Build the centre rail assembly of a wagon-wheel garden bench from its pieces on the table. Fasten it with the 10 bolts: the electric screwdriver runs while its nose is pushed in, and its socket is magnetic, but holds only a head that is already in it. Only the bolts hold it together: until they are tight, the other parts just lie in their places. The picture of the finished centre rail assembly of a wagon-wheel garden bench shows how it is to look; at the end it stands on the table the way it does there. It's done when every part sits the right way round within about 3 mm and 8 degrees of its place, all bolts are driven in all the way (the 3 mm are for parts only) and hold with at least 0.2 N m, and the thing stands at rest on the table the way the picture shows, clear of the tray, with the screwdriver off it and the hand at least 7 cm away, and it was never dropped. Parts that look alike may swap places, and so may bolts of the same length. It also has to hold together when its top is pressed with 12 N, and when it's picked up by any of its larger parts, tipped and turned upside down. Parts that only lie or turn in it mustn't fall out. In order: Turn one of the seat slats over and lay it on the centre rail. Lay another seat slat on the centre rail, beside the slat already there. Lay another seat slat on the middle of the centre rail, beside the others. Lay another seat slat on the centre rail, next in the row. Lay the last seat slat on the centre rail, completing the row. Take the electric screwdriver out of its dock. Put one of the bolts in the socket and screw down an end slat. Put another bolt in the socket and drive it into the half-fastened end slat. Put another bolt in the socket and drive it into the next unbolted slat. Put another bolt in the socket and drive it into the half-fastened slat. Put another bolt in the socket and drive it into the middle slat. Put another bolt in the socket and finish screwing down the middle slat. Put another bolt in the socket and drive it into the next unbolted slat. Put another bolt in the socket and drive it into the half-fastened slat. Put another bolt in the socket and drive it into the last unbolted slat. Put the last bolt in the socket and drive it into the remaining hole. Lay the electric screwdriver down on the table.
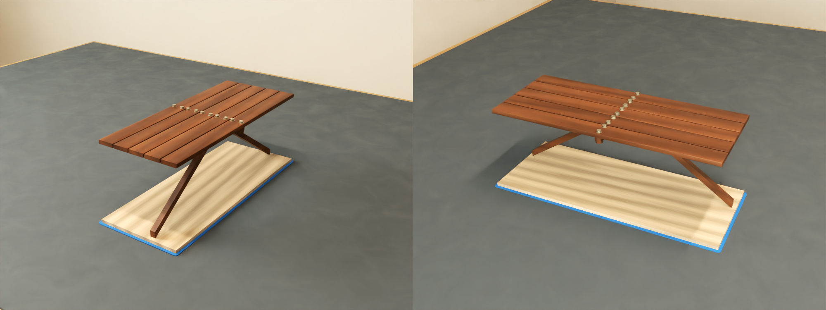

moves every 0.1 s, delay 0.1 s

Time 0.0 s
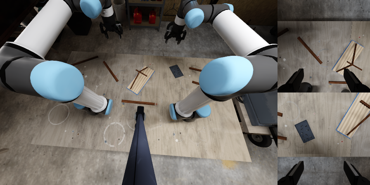C568 R568636412500600500400500507085 L455622408500600500600500493085

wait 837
L501501499500499500460
L502503495500498500460
L503506490500496500460
L505509485500493500477
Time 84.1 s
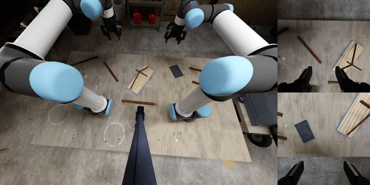C568 R568636412500600500400500507085 L456624407500600500600500495043

L507512481500491500500
L508516474500488500500
L509519468500486500500
L511520463501483500500
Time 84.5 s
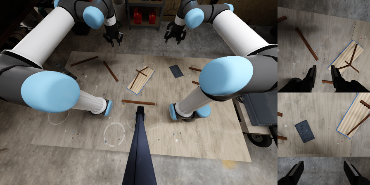C568 R568636412500600500400500507085 L459631395500600500599500514034

L513522461500482500500
L513525459500481499500
L513527458500480499500
L513526458500480500500
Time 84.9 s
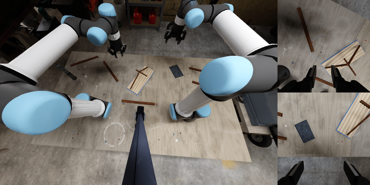C568 R568636412500600500400500507085 L464640380500600501593499538034

L512526458500481500500
L513527457500480500500
L514526457500480499500
L514525457500480499500
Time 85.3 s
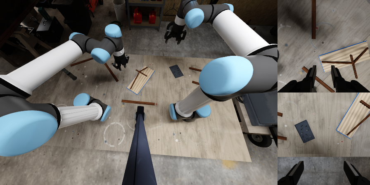C568 R568636412500600500400500507085 L470652361500600501577500564034

L514525457500481499500
L515526456499481499500
L515526456499480499500
L514526457500480500500
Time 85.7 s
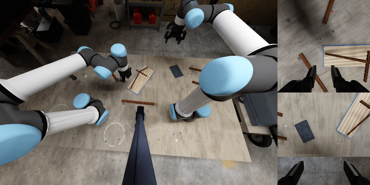C568 R568636412500600500400500507085 L476663342500600501555499584034

L514526456500480500500
L514525457500480499500
L513526459499481499500
L512529462499483499500
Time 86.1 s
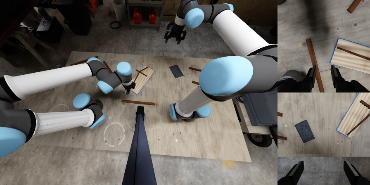C568 R568636412500600500400500507085 L482676321499600501524499597034

L509532470499486499500
L506536481499491499500
L503535491
L501529497500499499500
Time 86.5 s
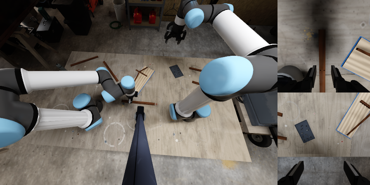C568 R568636412500600500400500507085 L485691312499600500510500600034

L500522499
L500516500
L500510501
hold
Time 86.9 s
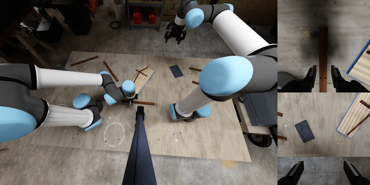C568 R568636412500600500400500507085 L485698312500600500509500600034

hold
hold
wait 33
L501500500
L503501499
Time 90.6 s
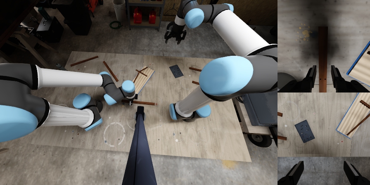C568 R568636412500600500400500507085 L485698312500600500510499600034

L504502499
L505502499
L505502499
L504503498500501500500
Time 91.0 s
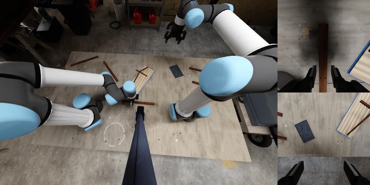C568 R568636412500600500400500507085 L487699312500600501510499600034

L504504499
L503505499
L503505499
L502505500
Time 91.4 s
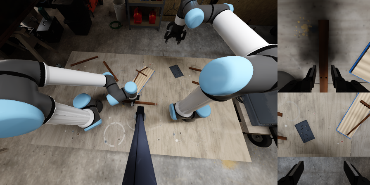C568 R568636412500600500400500507085 L489701311500600501510499599034

L501505500
L500505500
L500506500
L500506500
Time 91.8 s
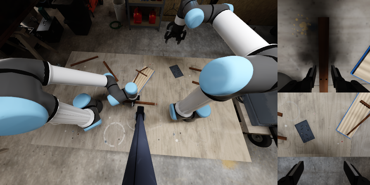C568 R568636412500600500400500507085 L489704311500600501510499599034

L500506500
L500505500
L499505500
L500504500
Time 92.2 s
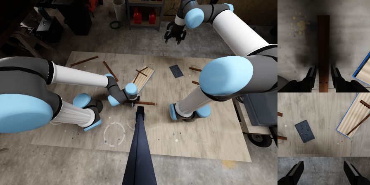C568 R568636412500600500400500507085 L489706311500600500510500599034

L500504500
L500503500
L500503500
L500503500500500499480
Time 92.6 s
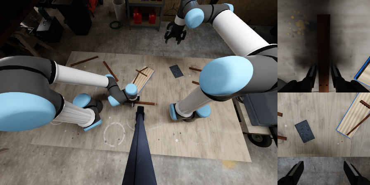C568 R568636412500600500400500507085 L489707311500600500510499599035

L500500500500500500500
hold
hold
hold
hold
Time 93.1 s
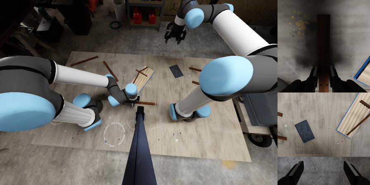C568 R568636412500600500400500507085 L489707311500600500510500599023

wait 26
R499499499500500501460 L500499500
R496496498501501503460 L500495500
R493493497503502506460 L500489500
R489489494504503510476 L500483500
R484485492505504514500 L500477501
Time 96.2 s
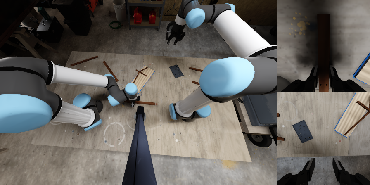C568 R565634411494600502401494509038 L489704311500600500510500599023

R478481490507506517500 L500471502500501500500
R474476488508507521500 L500466508502504496500
R470472486510508525500 L498465519504509491500
R467469484511509528500 L497467529506514486500
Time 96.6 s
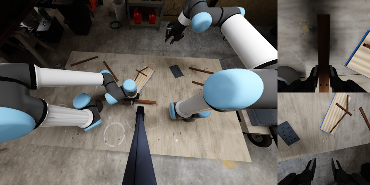C568 R556625406468594515407466516037 L489691314505600502515497599023

R465466482512509530500 L497469537508518481500
R464465482512509531500 L496471541510520478500
R463465483512510531500 L496471542510521478500
R464466484512509531500 L496472541509520479500
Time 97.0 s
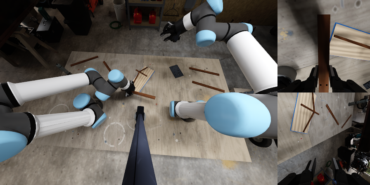C568 R541610399437569536433428518037 L487677330536593508538478590023

R466468484512508530500 L495473539509520480500
R470471484511508528500 L495476537509519480500
R470474484511508527500 L495476536508518481500
R469477484511507527500 L494476535507517481500
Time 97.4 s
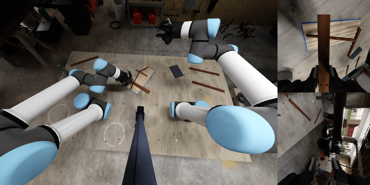C568 R527597392423532555469406511037 L485666346563577505552453572023

R473494486509506524500 L495474536508518481500
R482521490507503517500 L496472538508520479500
R491540494504501510500 L496471540508521478500
R497548497502500505500 L495471540508521478500
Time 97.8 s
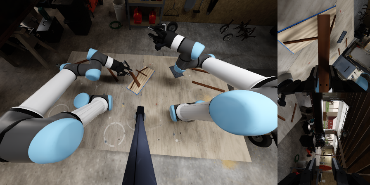C568 R518599387423504563496400501037 L483654362583556492551430550023

R498548499 L494472539509521478500
R496548503 L493473539508522478500
R491541508 L494473539508522478500
R484526514 L494474539508523477500
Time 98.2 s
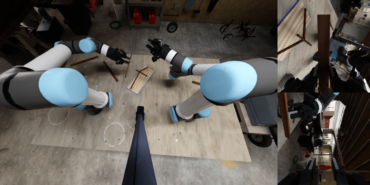C568 R516619387423501564499400500037 L480641379591531472538411525023

R480514517 L495474539508524477500
R480506517 L496473539507524476500
R483502514 L501476531506522478500
R488501510 L511484513504516483500
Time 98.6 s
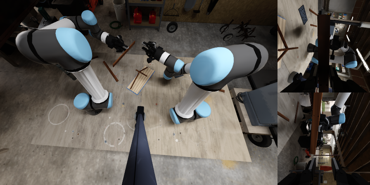C568 R509624393423501563499400500037 L478630394586512450517402506023

R493501506 L520491497501510489500
R497500503 L521497488500505495500
L518500485
L514501487
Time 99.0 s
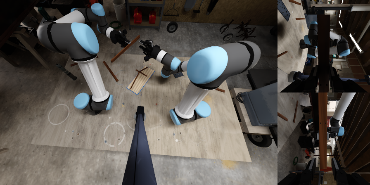C568 R505625396422501563499400500037 L485625396578500437500400500023

L508500492
L504500496
hold
hold
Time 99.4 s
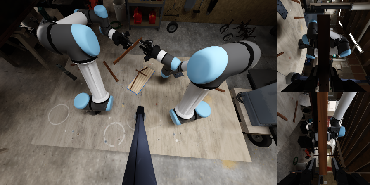C568 R505625396422501563499400500037 L488625393577500437500400500023

L500500499
hold
hold
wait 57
R499501501
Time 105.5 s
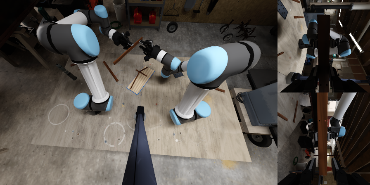C568 R505625396422501563499400500037 L488625392577500437500400500023

R498501502
R497501503
R495501504
R494501505
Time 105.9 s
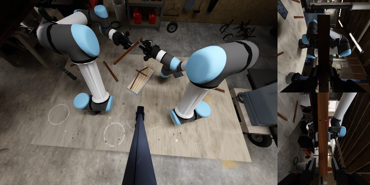C568 R504625397422501563499400500037 L488625393577500437500400500023

R494501505501501500500
R494501505
R495501504500500500500
R496500504
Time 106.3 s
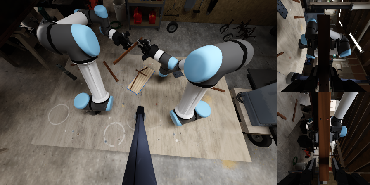C568 R501626399423500564499400500037 L488625392577500437500400500023

R497500503
R498500502500500500479
R499500501
hold
